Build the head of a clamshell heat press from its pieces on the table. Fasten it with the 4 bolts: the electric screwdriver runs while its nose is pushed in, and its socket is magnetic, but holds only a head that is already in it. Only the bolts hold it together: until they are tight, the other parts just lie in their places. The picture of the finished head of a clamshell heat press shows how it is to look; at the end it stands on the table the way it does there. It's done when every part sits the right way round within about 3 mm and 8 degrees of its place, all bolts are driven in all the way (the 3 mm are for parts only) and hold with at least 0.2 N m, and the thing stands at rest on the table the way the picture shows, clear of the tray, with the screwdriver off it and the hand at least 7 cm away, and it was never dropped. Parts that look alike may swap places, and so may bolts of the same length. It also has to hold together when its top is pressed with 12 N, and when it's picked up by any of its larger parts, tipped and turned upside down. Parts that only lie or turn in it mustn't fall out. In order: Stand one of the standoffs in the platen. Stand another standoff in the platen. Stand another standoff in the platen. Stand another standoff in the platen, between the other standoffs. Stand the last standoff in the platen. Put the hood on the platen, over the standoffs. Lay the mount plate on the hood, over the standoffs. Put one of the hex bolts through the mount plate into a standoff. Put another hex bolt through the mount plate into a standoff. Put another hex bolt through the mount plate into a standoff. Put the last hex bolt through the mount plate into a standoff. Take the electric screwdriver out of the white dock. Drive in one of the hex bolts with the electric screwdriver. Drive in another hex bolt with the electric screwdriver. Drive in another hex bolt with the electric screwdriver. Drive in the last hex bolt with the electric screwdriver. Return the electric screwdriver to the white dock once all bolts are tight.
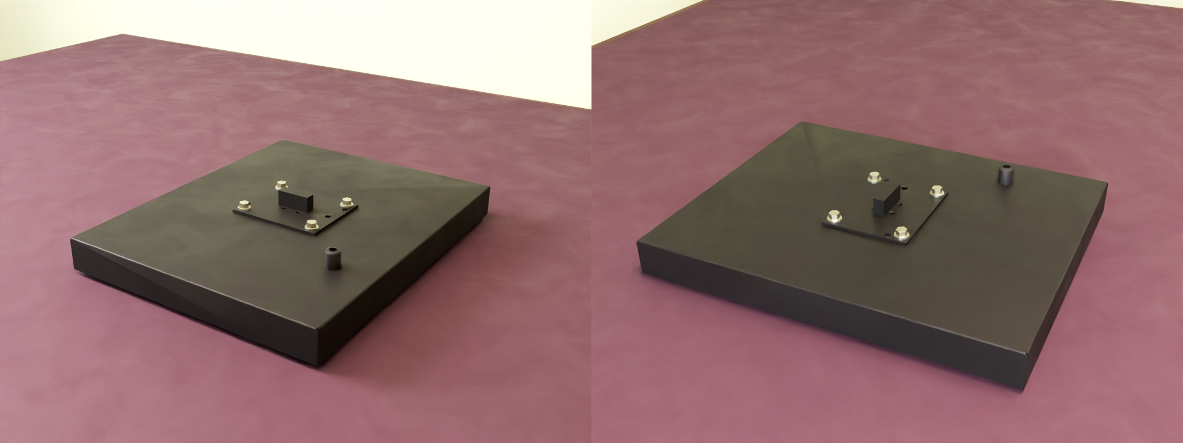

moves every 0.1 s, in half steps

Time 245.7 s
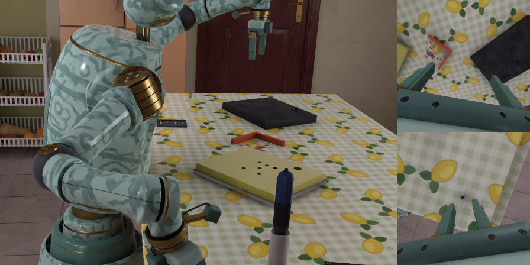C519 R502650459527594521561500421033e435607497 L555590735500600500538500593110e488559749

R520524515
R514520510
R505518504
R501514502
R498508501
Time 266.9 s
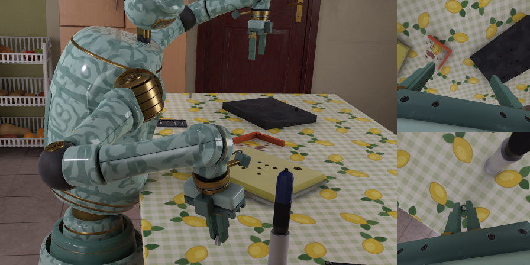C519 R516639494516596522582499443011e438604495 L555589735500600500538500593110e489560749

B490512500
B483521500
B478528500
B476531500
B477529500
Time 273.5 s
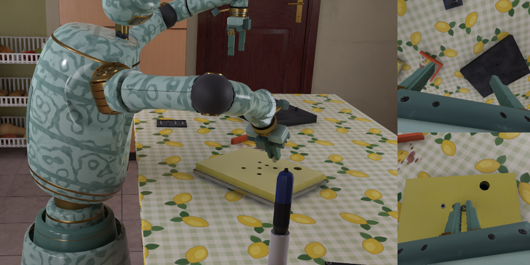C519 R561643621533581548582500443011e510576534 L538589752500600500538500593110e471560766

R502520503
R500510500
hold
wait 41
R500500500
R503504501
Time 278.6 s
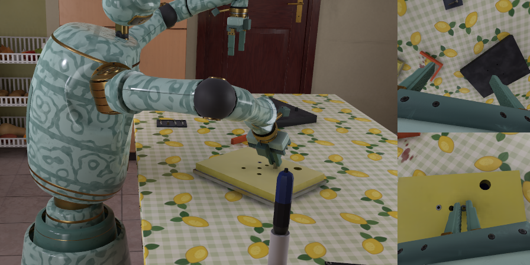C519 R562647622534581548582499443011e511578535 L538589752500600500538500593110e471560766

hold
R498502497500500500500
R497502495
R497502495498500501500
R499502498493500505500
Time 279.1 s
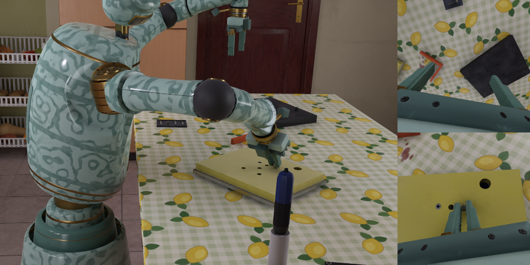C519 R562647621534581548583499444011e511579534 L538590752500600500538500593110e471560766

R499502498488500508500
R499502498483500511500
R499500498480500514500
R500500500479500515500
R501500502480502514500
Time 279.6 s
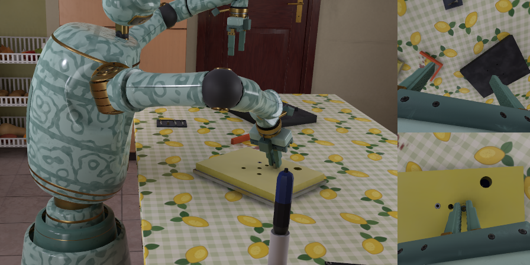C519 R562648622524591535583500444011e516574542 L538590752500600500538500593110e471560766

R501500502486502507500
R501502502492500503500
hold
R500502500
R500504500500500500500
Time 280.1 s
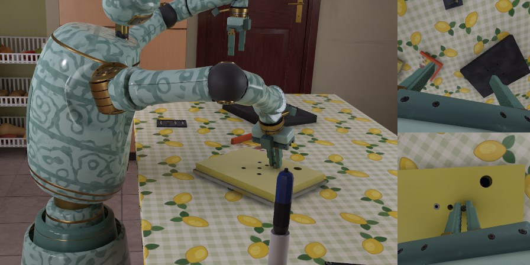C519 R562649622520594528582499443011e518572547 L538589751500600500538500593110e471560765

R500504500
R500502500
hold
R500500500
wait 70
E508499
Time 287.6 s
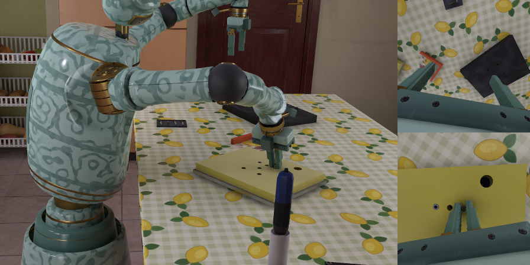C519 R562649622520594528582499443011e518573547 L538589752500600500538500593110e471560766

E530497
E561495
E593493
E620491
E638489
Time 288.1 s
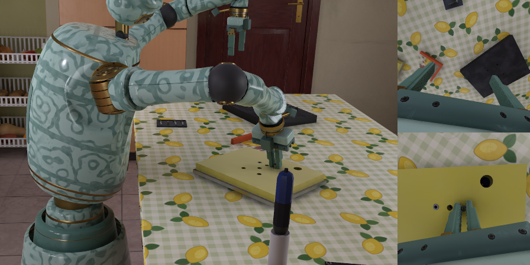C519 R562649622520594528582499443011e518573547 L538589752500600500538500593110e471560766

E646489
E641489
E624491
E597492
E562495
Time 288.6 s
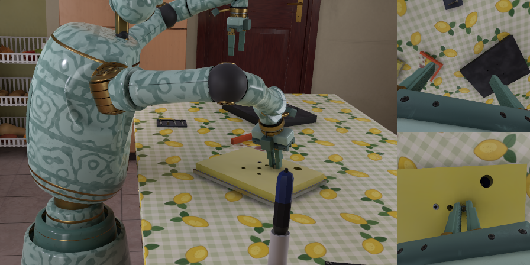C519 R562649622520594528582499443011e518573547 L538589752500600500538500593110e471560766

hold
hold
hold
hold
hold
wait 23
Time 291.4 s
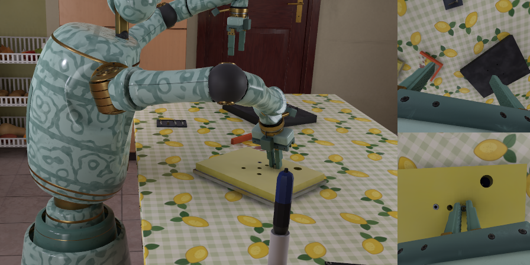C519 R562649622520594528582499443011e518573547 L538589752500600500538500593110e471560766

R500498500500500500514 L499500502
R500498500500500500509 L496504507500502500500
L490508515502506501496
R497490501 L482518531502510504500
R497478501e497482501 L475526548501516506495
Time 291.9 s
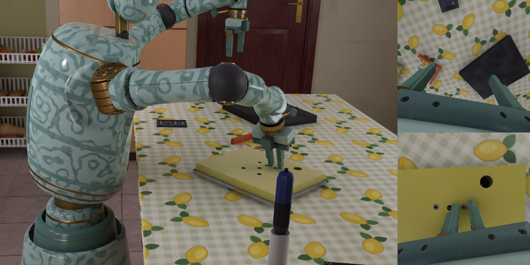C519 R563649622520594528582499443020e518572547 L536592755499600501542500591106e470562767

R499456502 L467536565503522507500e470522524
R500436500 L461544577505524508495
R497414498 L457544580506526506500
R497404493 L458552582506528506495
R502396487498504503500 L460550584507528507500
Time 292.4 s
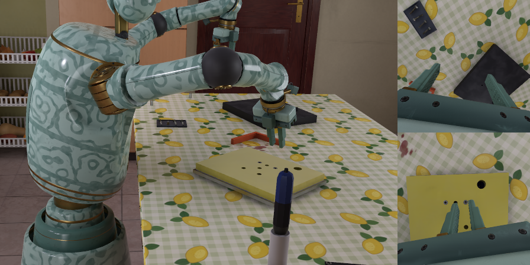C519 R562633622520594528582499443020e514562546 L527602773494600505560500580091e461571774

R500396474495506504500 L458548582507528507495
R499400458495510504500 L459546581507528507500
R501406443492514505500 L462548583507528507495
R503414433490516508500 L465550582508526505500
R505420427489520510500 L465550582509526504495
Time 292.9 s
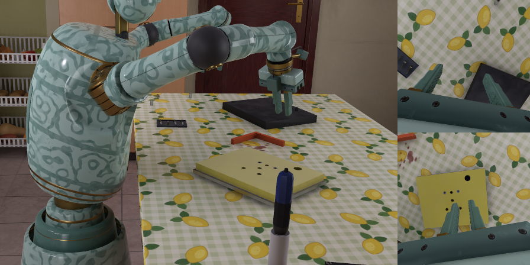C519 R563604609519596521576499435020e506551542 L516618798489598514580501559081e452581779

R504426417488522511500e476476489 L464548584509528504500
R501438410488524511500 L464546584509528504494
R501458400488526514500e483500482 L462548583509528504500
R502474394487526516500e489512481 L462550583509528504495
R503490397487526516500e493514481 L465546582511528502500
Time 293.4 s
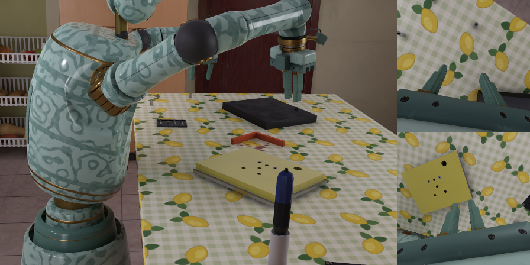C519 R564590584510599508560500420020e500549538 L505632821489596524593501536065e445587780

R501496403488526514500 L466544581510526499497
R502500417491522511500e497508491 L468542570510522499500
R502500435493516510500 L476540558507520500500
R502502456495512508500 L484534547507516500500
R500500474495508504500 L486528536506512499500
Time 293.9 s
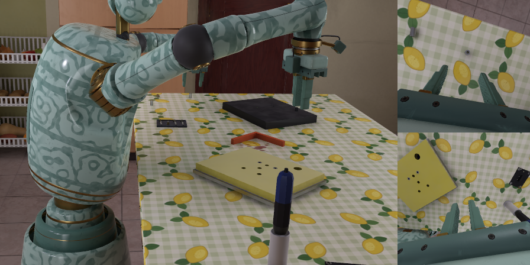C519 R564589565501600501545501411020e499551535 L498643839494594532599501516062e441590781

R497500486 L491524521
R499500494 L498518506501502498503
L503508499
hold
hold
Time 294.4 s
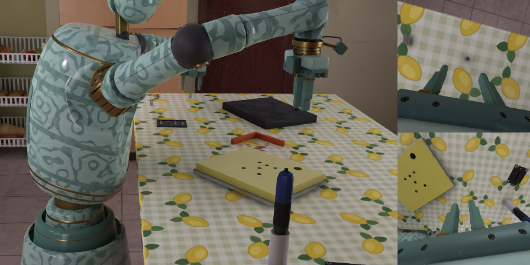C519 R564589563500600500543500410020e499550535 L497647842495594534599500513062e441590781

L500500500500500500503
L500500500500500500495
hold
L498498499
hold
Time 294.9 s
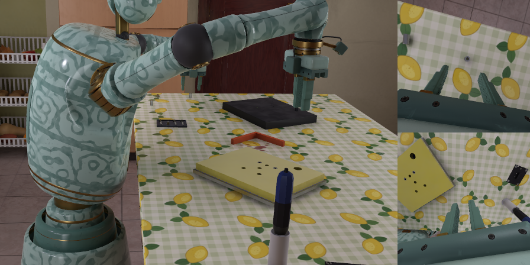C519 R564590563500600500543499410020e499550535 L497647842495594534599500513060e441590781

hold
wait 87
L499500502500500500491
L501506510
L499512521500500500482
L497518529
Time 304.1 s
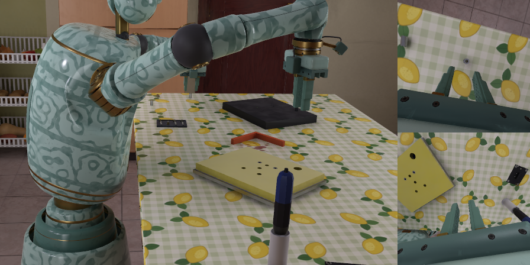C519 R564590563500600500543499410020e499550535 L497649844495594534599501513033e443591780

L498522532501500498493
L500522526
L499520516
L500518507e515500495
Re504506498 L498514503
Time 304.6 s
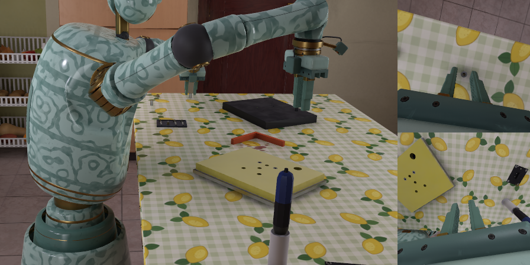C519 R564590563500600500543499410020e499550535 L497655850495594534599500513026e450593779

hold
hold
hold
L500498500500500500474
hold
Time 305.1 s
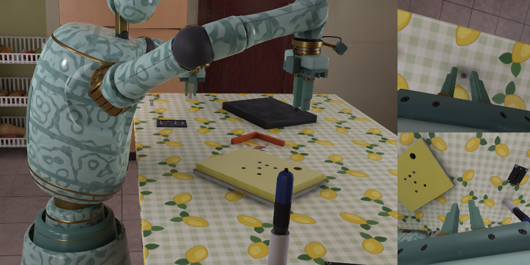C519 R564589563501600500543499410020e499551535 L497656850495594534599500513025e450593779

hold
hold
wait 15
L497498501
L497490501
L498478499
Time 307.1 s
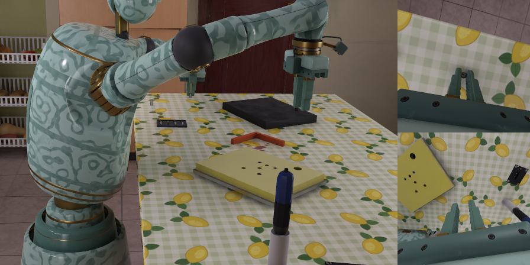C519 R564590563500600500543499410020e499551535 L497655850495594534599500513011e450593779

L502458494500502500500
L504444486500504500500
L509442458502512501500
L515448429502522501500
L520466411502530501500
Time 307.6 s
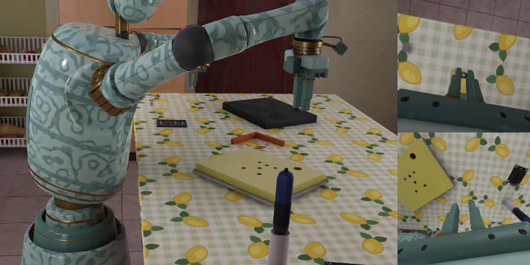C519 R564590563500600500543499410020e499551535 L499642841498593536600500504011e440589781

L522484400502532501500
L525494397502532501500
L524496394500534500500
L523500396501534498500
L524502394501534498500
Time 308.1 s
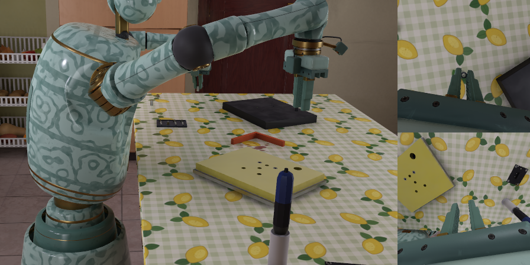C519 R564590563500600500543499410020e499551535 L506639814510592538596500473011e428588781

L523502391500534500500
L522502393500534500500
L524500394501534498500
L524500394501534498500
L524500394501534498500
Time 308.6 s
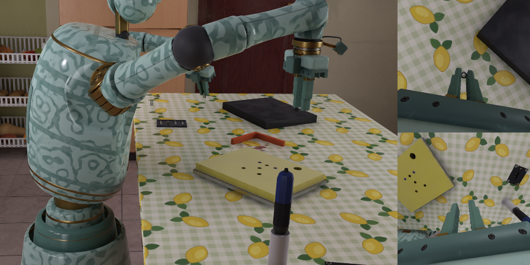C519 R564590563500600500543499410020e499551535 L512639788522591536585501447011e429588781

L524500394501534498500
L525498392501534498500
L525498392501532498500e548500500
L526500391501534498500
L525498392499534497500
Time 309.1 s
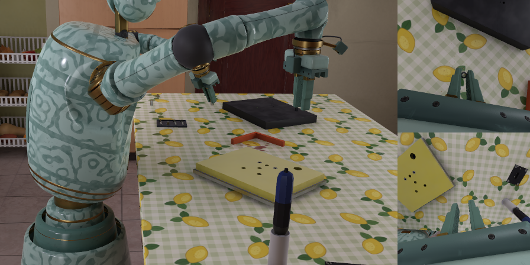C519 R564589563501600500543499410020e499551535 L520638756535589528561501421011e440589781

L521500392499534497500e562500493
L522498390501534496500
L523496391502534497500
L522496390501534498500
L521498392499534497500
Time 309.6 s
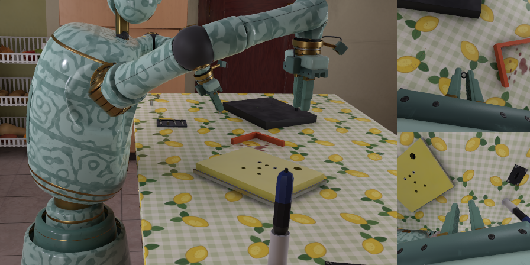C519 R564589563501600500543499410020e499551535 L526638726544588517534501406011e460589776

L522498393498532496500
L522498393499532494500
L522498393501534496500
L522496393499534497500
L522496393498534496500
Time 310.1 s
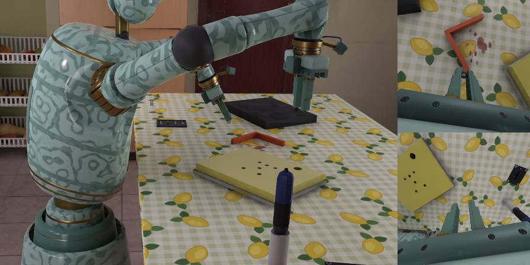C519 R564590563500600500543499410020e499551535 L532638696550587502503501400011e482591764

L522498393499534494500
L521498392499534494500
L519496391498534496500
L519496391498534496500
L520496393498532496500
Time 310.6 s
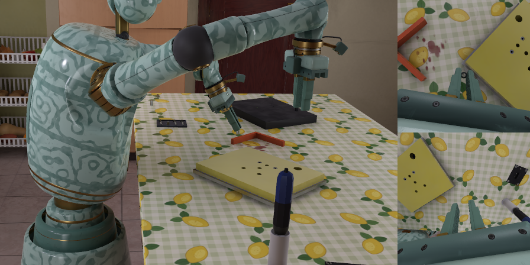C519 R564590563500600500543499410020e499551535 L538637666551585486471501404011e499594746

L520496393498534496500
L521496394496534495500
L521498394496534495500
L520496393495534497500
L521494392495532497500
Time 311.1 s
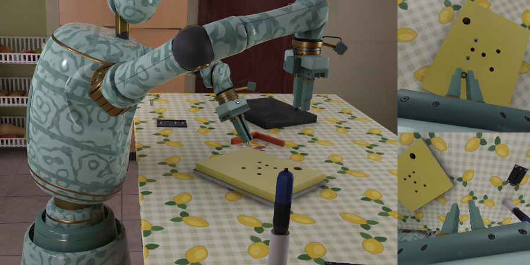C519 R564590563500600500543499410020e499551535 L543637637546583469443501418011e508598726

L519498398498532496500
L517502404498530496500
L515506419495526497500
L512514434495520497500
L509524453497514498500
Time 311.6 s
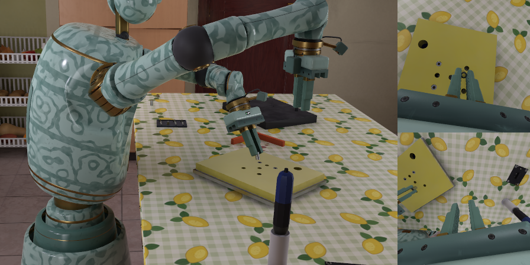C519 R564590563500600500543499410020e499551535 L547638614538582457425501434011e511602707

L506532473498510499500
L503530488
L501520498
hold
L501502503
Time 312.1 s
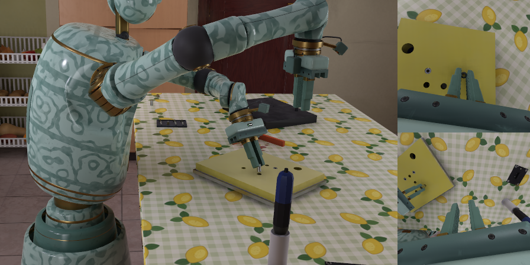C519 R564590563500600500543499410020e499551535 L548645609536581454421500439011e510606704

hold
hold
hold
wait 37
L498500499
L499502497
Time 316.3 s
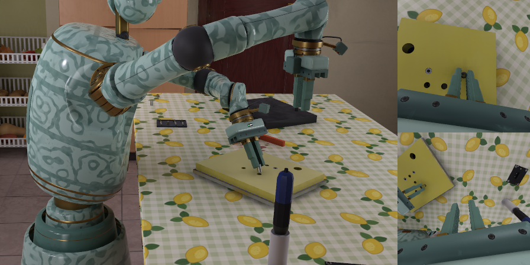C519 R564590563500600500543499410020e499551535 L548645609536581454421500439011e510606704

L501504496
L501506496
L499506497
L497506501
L497506501
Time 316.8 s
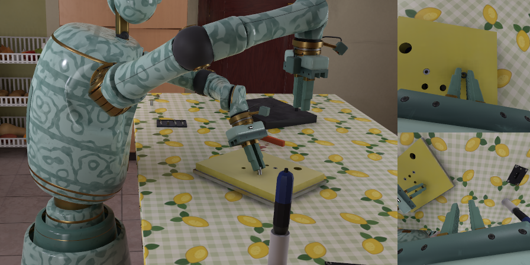C519 R564590563500600500543499410020e499551535 L548647608536581454421501439011e510607703

L499504502
L498504503
L495504504
L495502504502500501500
L496502502507500504500
